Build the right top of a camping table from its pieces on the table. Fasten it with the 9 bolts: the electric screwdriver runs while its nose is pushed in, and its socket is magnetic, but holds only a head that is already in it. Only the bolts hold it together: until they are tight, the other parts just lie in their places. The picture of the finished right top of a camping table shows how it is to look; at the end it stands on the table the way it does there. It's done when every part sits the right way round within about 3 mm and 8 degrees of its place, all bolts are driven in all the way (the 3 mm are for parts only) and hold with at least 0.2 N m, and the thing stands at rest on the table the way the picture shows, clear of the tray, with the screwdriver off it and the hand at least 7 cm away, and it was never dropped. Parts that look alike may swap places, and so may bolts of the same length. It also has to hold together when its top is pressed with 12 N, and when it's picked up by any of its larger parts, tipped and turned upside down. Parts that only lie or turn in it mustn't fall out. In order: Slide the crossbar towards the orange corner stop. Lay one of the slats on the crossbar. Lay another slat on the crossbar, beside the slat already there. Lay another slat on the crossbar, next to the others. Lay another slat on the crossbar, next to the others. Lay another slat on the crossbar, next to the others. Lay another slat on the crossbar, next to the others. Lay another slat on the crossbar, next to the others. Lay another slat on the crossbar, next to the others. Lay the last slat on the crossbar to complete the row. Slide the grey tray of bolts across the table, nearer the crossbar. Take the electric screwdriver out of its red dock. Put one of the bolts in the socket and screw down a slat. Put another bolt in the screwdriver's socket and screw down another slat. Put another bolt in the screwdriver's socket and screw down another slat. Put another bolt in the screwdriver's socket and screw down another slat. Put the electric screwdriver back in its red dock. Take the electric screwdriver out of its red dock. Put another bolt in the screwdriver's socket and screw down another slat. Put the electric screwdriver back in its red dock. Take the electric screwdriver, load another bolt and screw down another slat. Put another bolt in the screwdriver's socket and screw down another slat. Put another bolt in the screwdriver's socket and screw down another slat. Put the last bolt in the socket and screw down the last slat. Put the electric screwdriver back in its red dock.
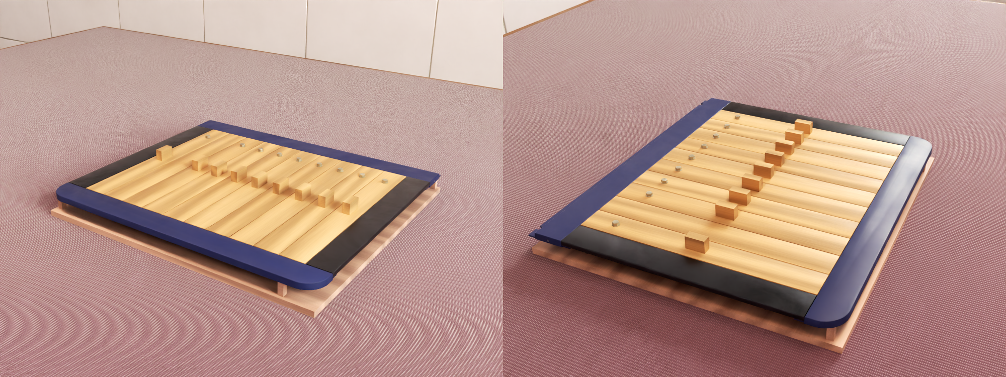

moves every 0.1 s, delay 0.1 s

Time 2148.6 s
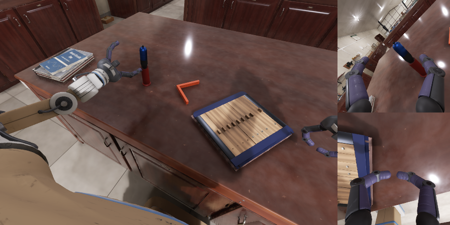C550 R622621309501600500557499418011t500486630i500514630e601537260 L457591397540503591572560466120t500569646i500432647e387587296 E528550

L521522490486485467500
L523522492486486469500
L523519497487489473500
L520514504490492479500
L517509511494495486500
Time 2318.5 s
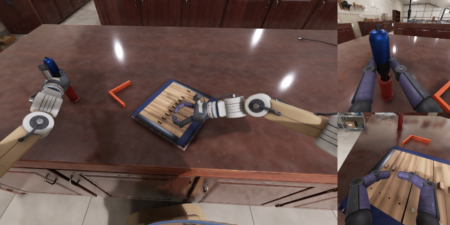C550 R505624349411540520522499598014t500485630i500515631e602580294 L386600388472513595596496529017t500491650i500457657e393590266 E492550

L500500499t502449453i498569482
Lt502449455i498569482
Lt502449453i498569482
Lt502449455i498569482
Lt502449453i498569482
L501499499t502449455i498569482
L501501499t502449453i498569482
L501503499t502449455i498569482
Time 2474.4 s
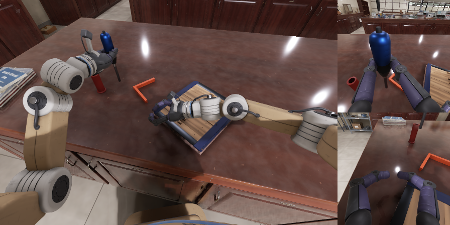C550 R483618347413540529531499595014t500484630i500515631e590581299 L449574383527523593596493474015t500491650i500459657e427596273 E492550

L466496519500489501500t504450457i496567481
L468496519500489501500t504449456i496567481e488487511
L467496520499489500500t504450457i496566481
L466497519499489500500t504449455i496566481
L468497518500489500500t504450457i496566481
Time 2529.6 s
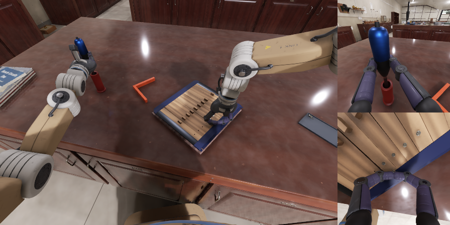C550 R549633343500600501600500503000t500493628i500505628e584534313 L415589404490511599599497510017t500491650i500457657e418589279 E492550

Lt501447450i499569482
Lt501448452i499569482
Lt501447450i499569482
Lt501448452i499569482
Re505518500 Lt501447450i499569482
Rt500505498i500492496 Lt501448452i499569482
Rt500506497i500490494 Lt501447451i499569482
Lt501448452i499569482
Rt500507496i500488493 Lt501447451i499569482
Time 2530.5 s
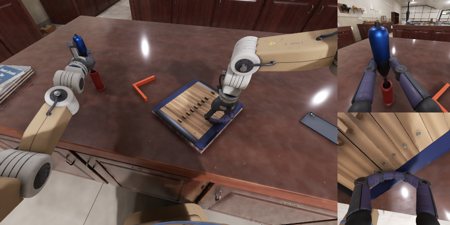C550 R549630343500600501600500503000t500494628i500505629e586535312 L415587403490511599599497510017t500491650i500457657e417588279 E492550

Rt500508496i500488492 Lt501448452i499569482
Ri500487492 Lt501447451i499569482
R501499498t500509495i500486491 Lt501448452i499569482
Ri500485490 Lt501447451i499569482
Rt500509494i500485489 Lt501448452i499569482
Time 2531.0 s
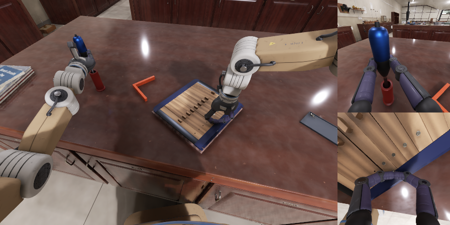C550 R550630343500600501600500503000t500495628i500504628e586535312 L415587403490511599599497510017t500491650i500457657e418588279 E492550

Rt500510494i500485490 Lt501447451i499569482
Rt500509495i500487492 Lt501448452i499569482
Rt500506497i500490495 Lt501447451i499569482
Rt500504498i500494497 Lt501448453i499569482
R500499499t500501500i500497500 Lt501448451i499569482
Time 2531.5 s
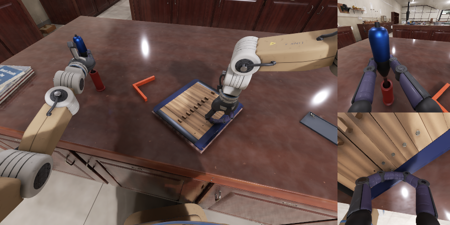C550 R550630343500600501600500503000t500496628i500504628e586535312 L415587403490511599599497510017t500491650i500457657e418588279 E492550

Lt501448453i499569482
Ri500497499 Lt501448451i499569482
Rt500503499i500496498 Lt501448453i499569482
R501499498t500504498i500495497 Lt501448451i499569482
Ri500494497 Lt501448453i499569482
R500499499i500493496 Lt501448452i499569482
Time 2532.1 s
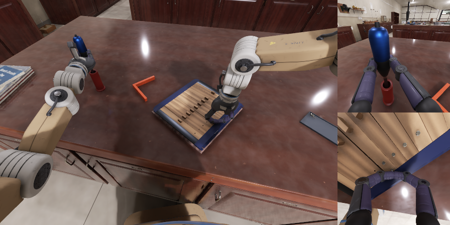C550 R549630343500600501600500503000t500495629i500504629e586535312 L415587403490511599599497510017t500491650i500457657e418588279 E492550

Rt500505497i500492495 Lt501448453i499569482
Lt501448452i499569482
Rt500506496i500491494 Lt501448453i499569482
R500498499i500490494 Lt501448452i499569482
Rt500507496 Lt501448453i499569482
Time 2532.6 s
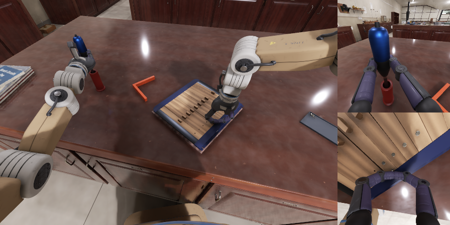C550 R549630343500600501600500503000t500495629i500504629e586535312 L415587403490511599599497510017t500491650i500457657e417588279 E492550

Ri500489493 Lt501448452i499569482
R500498498t500505497i500492496 Lt501448453i499569482
Rt500502499i500496498 Lt501448452i499569482
Lt501448453i499569482
Lt501448452i499569482
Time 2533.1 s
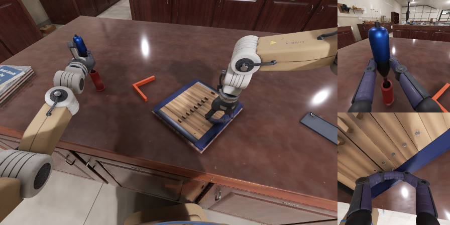C550 R549630343500600501600500503000t500495629i500504630e586535312 L415587403490511599599497510017t500491650i500457657e417588279 E492550

Rt500503498 Lt501448454i499569482
Rt500504498i500494497 Lt501448452i499569482
R500497499 Lt501448454i499569482
Rt500505497i500493496 Lt501448452i499569482
R500496498i500492495 Lt501448454i499569482
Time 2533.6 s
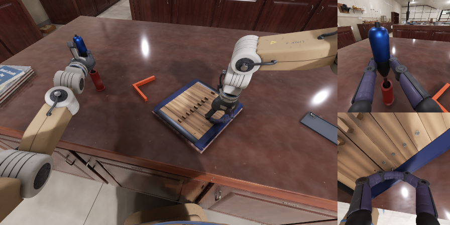C550 R549629343500600501600500503000t500495630i500504630e586535312 L415587403490511599599497510017t500491650i500458657e417588279 E492550

R500495498t500506496i500491494 Lt501448452i499569482
R500493499i500490494 Lt501448454i499569482
R500493499t500507496 Lt501448452i499569482
R500493499t500507495i500489493 Lt501448454i499569482
R500494499t500508495i500488492 Lt501448452i499569482
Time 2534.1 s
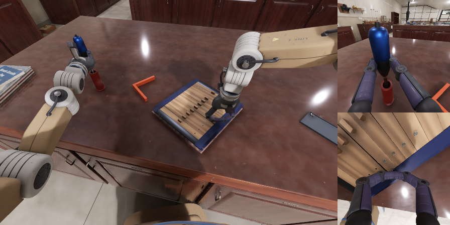C550 R549627343500600501600500503000t500495629i500504630e587533312 L415587403490511599599497510017t500491650i500458657e417588279 E492550

R500495498i500487492 Lt501448454i499569482
R500497498t500508494i500487491 Lt501448452i499569482
Rt500509494i500486491 Lt501448454i499569482
Ri500485490 Lt501448452i499569482
Rt500510493 Lt501448454i499569482
Ri500484489 Lt501448452i499569482
Rt500511492i500483488 Lt501448454i499569482
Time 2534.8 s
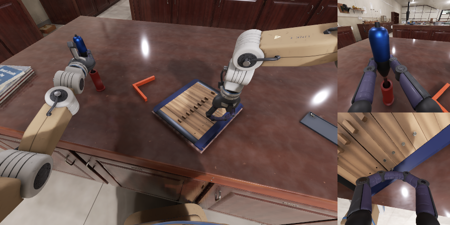C550 R549626343500600501600500503000t500496629i500504630e587533312 L415587403490511599599497510017t500491650i500458657e417588279 E492550

Lt501448453i499569482
Rt500512492i500482487 Lt501448454i499569482
Rt500510493i500484489 Lt501448453i499569482
Lt501448454i499569482
Ri500485489 Lt501448453i499569482
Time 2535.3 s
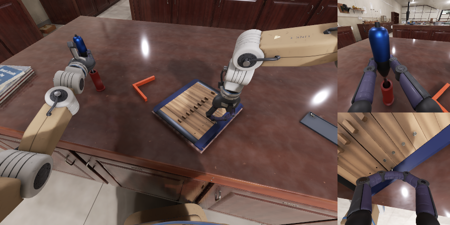C550 R549626343500600501600500503000t500496629i500504630e587533312 L415587403490511599599497510017t500491650i500458657e417588279 E492550

Ri500484489 Lt501448454i499569482
Rt500511492i500483488 Lt501448453i499569482
Lt501448454i499569482
Lt501448453i499569482
Ri500482487 Lt501448454i499569482
Lt501448453i499569482
Rt500512491 Lt501448454i499569482
Lt501448453i499569482
Lt501448454i499569482
Lt501448453i499569482
Lt501448454i499569482
Lt501448453i499569482
Lt501448454i499569482
Lt501448453i499569482
Lt501448454i499569482
Lt501448453i499569482
Lt501448454i499569482
Lt501448453i499569482
Lt501448454i499569482
Lt501448453i499569482
Lt501448454i499569482
Lt501448453i499569482
Lt501448454i499569482
Lt501448453i499569482
Lt501448454i499569482
Lt501448453i499569482
Lt501448454i499569482
Lt501448453i499569482
Lt501448454i499569482
Lt501448453i499569482
Lt501448454i499569482
Lt501448453i499569482
Lt501448454i499569482
Lt501448453i499569482
Lt501448454i499569482
Lt501448453i499569482
Lt501448454i499569482
Lt501448453i499569482
Rt500508494i500486490 Lt501448454i499569482
Rt500498498i500498497 Lt501448453i499569482
Rt500490501i500509500 Lt501448454i499569482
Rt500489501i500511501 Lt501448453i499569482
Ri500510502 Lt501448454i499569482
Lt501448453i499569482
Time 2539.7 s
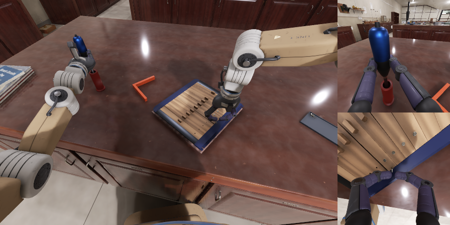C550 R549626343500600501600500503011t500485630i500513630e587533312 L415587403490511599599497510017t500491650i500458657e417588279 E492550

Lt501448454i499569482
Lt501448453i499569482
Lt501448454i499569482
Lt501448453i499569482
Lt501448454i499569482
Lt501448453i499569482
Lt501448454i499569482
Lt501448453i499569482
Lt501448455i499569482
Lt501448453i499569482
Lt501448455i499569482
Lt501448453i499568482
Lt501448454i499568482
Lt501448453i499568482
Lt501448454i499569482
Lt501448453i499569482
Lt501448454i499568482
Lt501448453i499568482
Lt501448454i499568482
Lt501448453i499569482
Lt501448454i499569482
Lt501448453i499568482
Lt501448454i499568482
Lt501448453i499568482
Lt501448454i499569482
Lt501448453i499569482
Lt501448454i499568482
Lt501448453i499568482
Lt501448454i499568482
Lt501448453i499569482
Lt501448454i499569482
Lt501448453i499568482
Lt501448454i499568482
Lt501448453i499568482
Lt501448454i499569482
Lt501448453i499569482
Lt501448454i499568482
Lt501448453i499568482
Lt501448454i499568482
Lt501448453i499569482
Lt501448454i499569482
Lt501448453i499568482
Lt501448454i499568482
Lt501448453i499568482
Lt501448454i499569482
Lt501448453i499569482
Lt501448454i499568482
Lt501448453i499568482
Lt501448454i499568482
Lt501448453i499569482
R500499499 Lt501448454i499569482
R499502499500501500500 Lt501448453i499568482
R498504499 Lt501448454i499568482
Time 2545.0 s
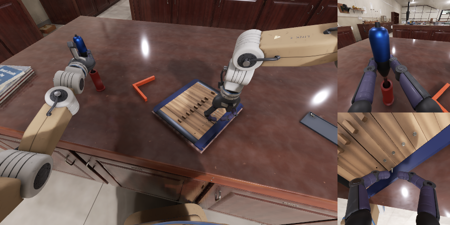C550 R549626343500600501600500502014t500484630i500515631e587533312 L415587403490511599599497510017t500492650i500458657e417588279 E492550

R497505499501501499500 Lt501448453i499568482
R498505499501501499500 Lt501448454i499569482
R499504499 Lt501448453i499569482
R500502499 Lt501448454i499568482
Lt501448453i499568482
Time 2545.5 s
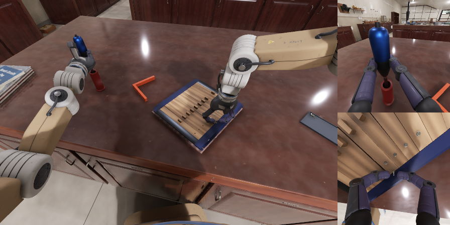C550 R548629343501600502600499501014t500484630i500515631e585535312 L415587403490511599599497510017t500492650i500458657e418588279 E492550

Lt501448454i499568482
Lt501448453i499569482
Lt501448454i499569482
Lt501448453i499568482
Rt500502500i500499500 Lt501448454i499568482
Rt500503499i500497499 Lt501448453i499568482
Rt500503499i500496498 Lt501448454i499569482
Rt500502499i500496498 Lt501448453i499569482
Rt500502499 Lt501448454i499568482
Lt501448453i499568482
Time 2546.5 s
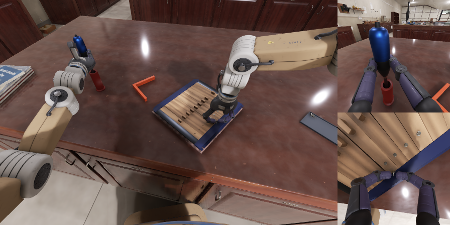C550 R548629343501600502600499501008t500487629i500511629e585535313 L415587403490511599599497510017t500492650i500458657e417588279 E492550

Ri500498500 Lt501448454i499568482
Rt500501500 Lt501448453i499569482
Rt500501500 Lt501448454i499569482
Rt500502500i500499500 Lt501448452i499568482
Ri500499500 Lt501448454i499568482
Ri500498500 Lt501448452i499568482
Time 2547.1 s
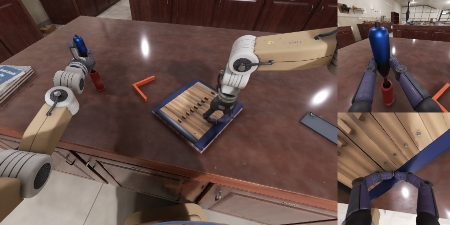C550 R548629343501600502600499501002t500490629i500509629e585535313 L415587403490511599599497510017t500491650i500458657e417588279 E492550

Rt500501500 Lt501448454i499569482
Rt500502500 Lt501448453i499569482
Ri500498499 Lt501448454i499569482
Ri500497499 Lt501448453i499568482
Rt500502499 Lt501448454i499568482
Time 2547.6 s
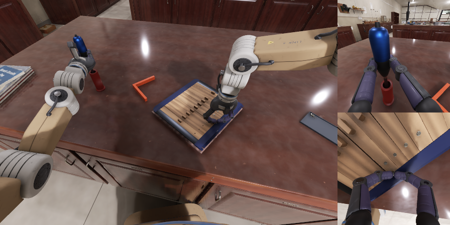C550 R548629343501600502600499501002t500490630i500509630e585535313 L415587403490511599599497510017t500491650i500458657e417588279 E492550

Lt501448453i499568482
Lt501448454i499569482
Lt501448453i499569482
Lt501448454i499568482
Lt501448453i499568482
Lt501448454i499568482
R501499498 Lt501448453i499569482
R503498498 Lt501448454i499569482
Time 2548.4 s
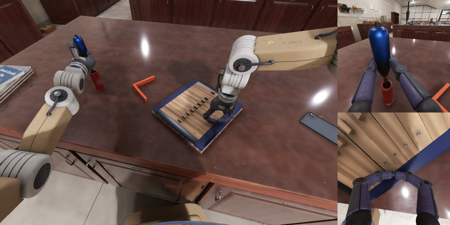C550 R549629343501600502600499501002t500490630i500508630e585535312 L415587403490511599599497510017t500491650i500458657e417588279 E492550

R504498498 Lt501448453i499568482
R505498498500501500500 Lt501448454i499568482
R506499498 Lt501448453i499568482
R506499498 Lt501448454i499569482
R505498498 Lt501448453i499569482
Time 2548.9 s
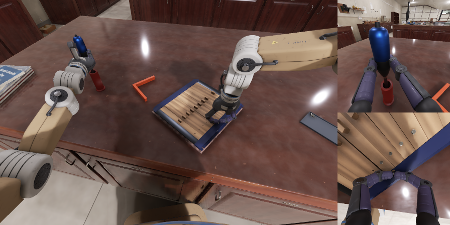C550 R551629343501600502600499500002t500490630i500508630e587535312 L415587403490511599599497510017t500491650i500458657e417588279 E492550

R505498498499500501500t500502499 Lt501448454i499568482
Lt501448453i499568482
R499498499500500500500 Lt501448454i499568482
R498498499501500499500i500498500 Lt501448453i499569482
Lt501448454i499569482
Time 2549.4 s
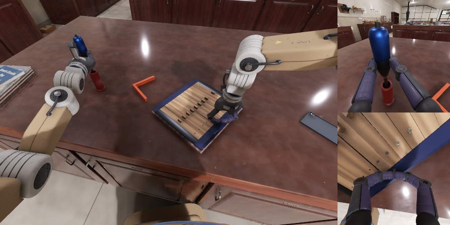C550 R552629343501600501600499500000t500492629i500507629e589535312 L415587403490511599599497510017t500491650i500458657e417588279 E492550

Ri500498499 Lt501448453i499568482
Rt500502500 Lt501448454i499568482
Ri500498499 Lt501448453i499568482
Lt501448454i499569482
Lt501448453i499569482
Lt501448454i499568482
Lt501448453i499568482
Lt501448454i499568482
Lt501448453i499569482
Lt501448454i499569482
Lt501448453i499568482
Lt501448454i499568482
Lt501448453i499568482
Lt501448454i499569482
Lt501448453i499569482
Lt501448454i499568482
Lt501448453i499568482
Lt501448455i499568482
Lt501448453i499569482
Lt501448455i499568482
Lt501448453i499568482
Lt501448454i499568482
Lt501448453i499568482
Lt501448454i499568482
Lt501448453i499568482
Lt501448454i499568482
Lt501448453i499569482
Lt501448454i499568482
Lt501448453i499568482
Lt501448454i499568482
Lt501448453i499568482
Lt501448454i499568482
Lt501448453i499569482
Lt501448454i499568482
Lt501448453i499568482
Lt501448454i499568482
Lt501448453i499568482
Lt501448454i499568482
Lt501448453i499569482
Lt501448454i499568482
Lt501448453i499568482
Lt501448454i499568482
Lt501448453i499568482
Lt501448454i499568482
Lt501448453i499569482
Lt501448454i499568482
Lt501448453i499568482
Lt501448454i499568482
Lt501448453i499568482
Lt501448454i499568482
Lt501448453i499568482
Lt501448454i499568482
Lt501448453i499569482
Lt501448454i499568482
Lt501448453i499568482
Lt501448454i499568482
Lt501448453i499568482
Lt501448454i499568482
Lt501448453i499568482
Lt501448454i499568482
Lt501448453i499568482
Lt501448454i499568482
Lt501448453i499568482
Lt501448454i499568482
Rt500498500i500502500 Lt501448453i499568482
Rt500494501i500506501 Lt501448454i499568482
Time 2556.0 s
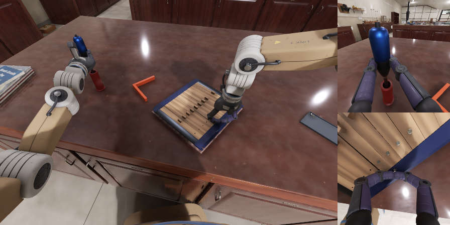C550 R552629343501600502600499500000t500493629i500506629e588535312 L415587403490511599599497510017t500492650i500458657e417588279 E492550

Rt500492501i500508501 Lt501448453i499568482
Ri500508501 Lt501448454i499568482
Rt500497500i500505501 Lt501448453i499568482
Ri500502500 Lt501448454i499568482
Lt501448453i499568482
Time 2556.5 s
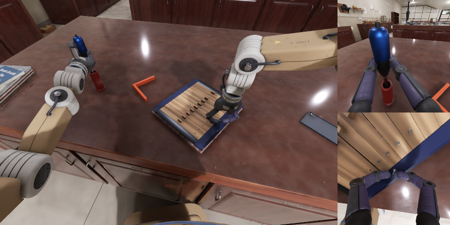C550 R552629343501600501600499500014t500485630i500515630e588535312 L415587403490511599599497510017t500492650i500458657e417588279 E492550

Lt501448454i499568482
Lt501448453i499568482
Lt501448454i499568482
Lt501448453i499568482
R500498498 Lt501448454i499568482
R500496498 Lt501448453i499568482
R500494499 Lt501448454i499568482
R500493499 Lt501448452i499568482
R500493499 Lt501448454i499568482
R500494498 Lt501448452i499569482
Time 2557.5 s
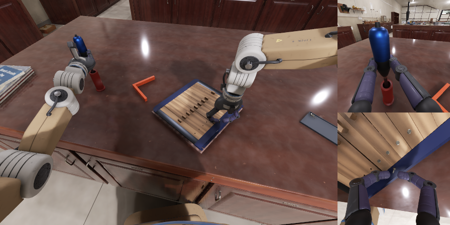C550 R552627342501600502600499500015t500484630i500515630e589533311 L415587403490511599599497510017t500491650i500458657e417588279 E492550

R500495498 Lt501448454i499569482
Lt501448453i499568482
R500498499 Lt501448454i499568482
Lt501448453i499568482
Lt501448454i499569482
Lt501448453i499569482
Lt501448454i499568482
